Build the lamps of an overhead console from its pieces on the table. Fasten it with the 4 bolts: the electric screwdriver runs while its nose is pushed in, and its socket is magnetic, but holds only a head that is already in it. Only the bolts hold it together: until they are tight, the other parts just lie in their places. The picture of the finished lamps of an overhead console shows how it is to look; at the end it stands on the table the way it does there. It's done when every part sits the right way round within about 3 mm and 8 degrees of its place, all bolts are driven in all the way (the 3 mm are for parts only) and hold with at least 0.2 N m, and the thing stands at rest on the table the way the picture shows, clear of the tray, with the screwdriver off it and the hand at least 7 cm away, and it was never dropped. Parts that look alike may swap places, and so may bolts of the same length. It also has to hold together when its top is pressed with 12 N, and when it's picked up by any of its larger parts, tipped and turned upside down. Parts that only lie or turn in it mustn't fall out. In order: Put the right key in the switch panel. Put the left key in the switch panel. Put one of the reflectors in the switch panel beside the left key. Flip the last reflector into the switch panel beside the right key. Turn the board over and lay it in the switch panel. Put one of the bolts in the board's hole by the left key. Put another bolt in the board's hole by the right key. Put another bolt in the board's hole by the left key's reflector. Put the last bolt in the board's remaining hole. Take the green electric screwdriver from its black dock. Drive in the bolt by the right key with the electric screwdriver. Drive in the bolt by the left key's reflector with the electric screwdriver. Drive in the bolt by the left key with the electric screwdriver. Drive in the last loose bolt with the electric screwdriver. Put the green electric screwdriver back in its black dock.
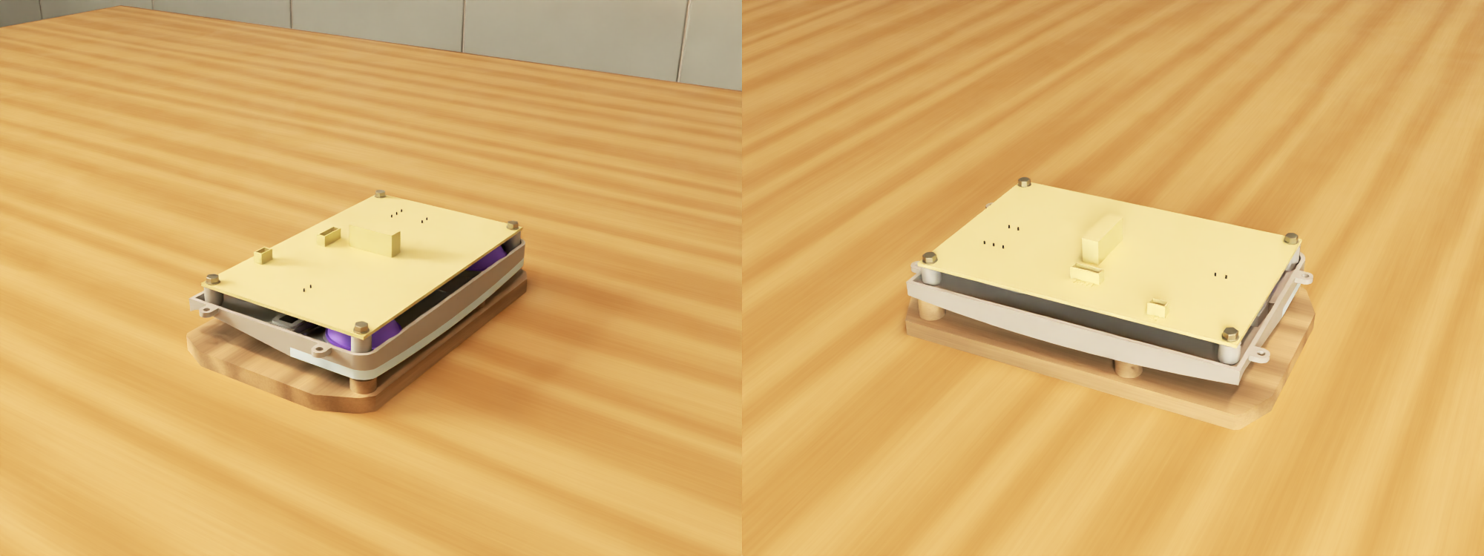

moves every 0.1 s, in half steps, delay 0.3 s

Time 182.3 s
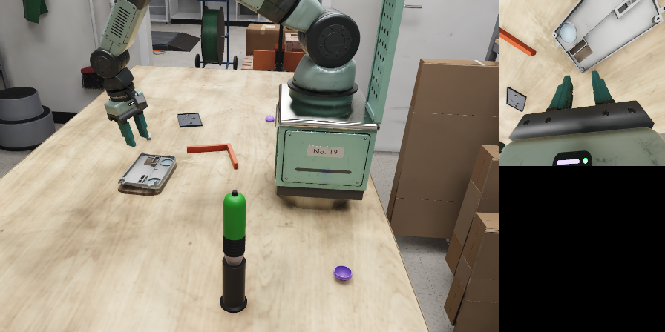C529 R430624511517598512437520425038e466503483

R490502543518568502500
R490500543518570502500
R490500545518568502504
R492498545520568502500
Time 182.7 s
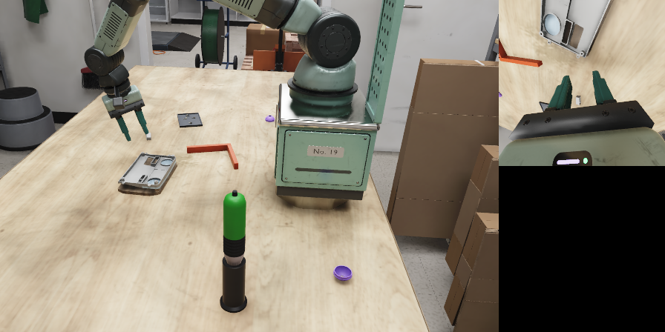C529 R427624520523597513409526467041e463509482

R494496548520568502500
R494498546522568502500
R494502548522568502504
R494502550524568502500
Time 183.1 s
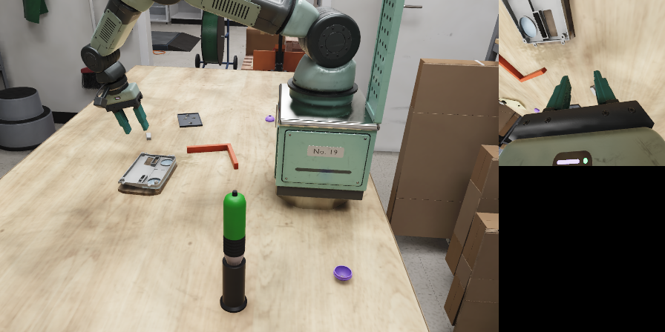C529 R425624529528595513405526517045e460517483

R494500550524566502500
R492500547524566502500
R494502548522564502503
R494506544522556502500
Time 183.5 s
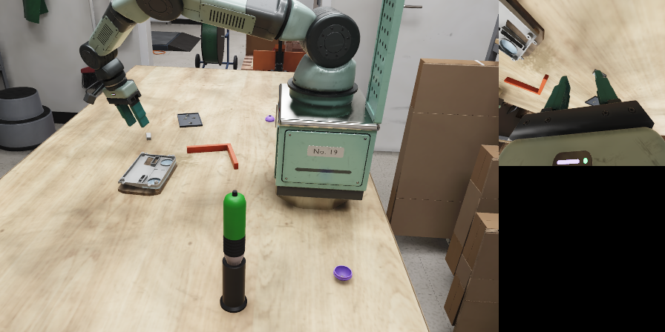C529 R424624539534593513425519564049e457525486

R495510538518546500500
R497514530514534499500
R500512522510524501500
R499510510506512501500
